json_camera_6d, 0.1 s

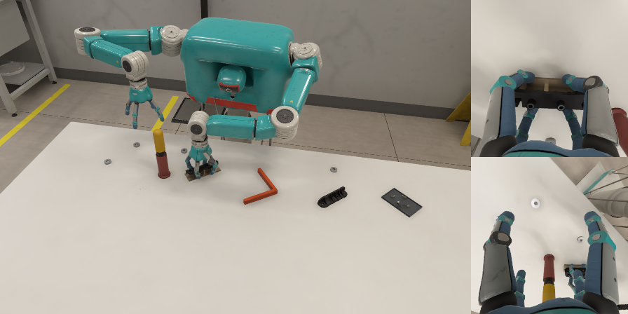R -348 -158 1297, -2 77 64, 96 19 -20, 126, tips 0 -73 123, 72 0 123, 0 72 123, -72 0 123. L -130 50 1297, -2 77 64, -23 62 -75, 54, tips 0 34 123, 39 0 123, 0 -33 123, -36 0 123. Base. Camera 1649, 2 -77 -64
{"right": {"position": [-0.348, -0.158, 1.297], "rotation": [0.272, -0.615, 0.740, 0.962, 0.189, -0.197], "gripper": 0.126, "thumb": [0.000, -0.073, 0.123], "index": [0.072, 0.000, 0.123], "middle": [0.000, 0.072, 0.123], "ring": [-0.072, 0.000, 0.123]}, "left": {"position": [-0.130, 0.050, 1.297], "rotation": [0.972, 0.164, -0.166, -0.233, 0.621, -0.749], "gripper": 0.054, "thumb": [0.000, 0.034, 0.123], "index": [0.039, 0.000, 0.123], "middle": [0.000, -0.033, 0.123], "ring": [-0.036, 0.000, 0.123]}, "base": [0.000, 0.000, 0.000]}

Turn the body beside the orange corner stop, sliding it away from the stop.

{"right": {"position": [-0.348, -0.157, 1.296], "rotation": [0.273, -0.615, 0.740, 0.962, 0.189, -0.197], "gripper": 0.126, "thumb": [0.000, -0.073, 0.123], "index": [0.072, 0.000, 0.123], "middle": [0.000, 0.072, 0.123], "ring": [-0.072, 0.000, 0.123]}, "left": {"position": [-0.130, 0.052, 1.299], "rotation": [0.974, 0.160, -0.159, -0.225, 0.623, -0.750], "gripper": 0.049, "thumb": [0.000, 0.032, 0.122], "index": [0.031, 0.000, 0.122], "middle": [0.000, -0.030, 0.122], "ring": [-0.030, 0.000, 0.122]}, "base": [0.000, 0.000, 0.000]}
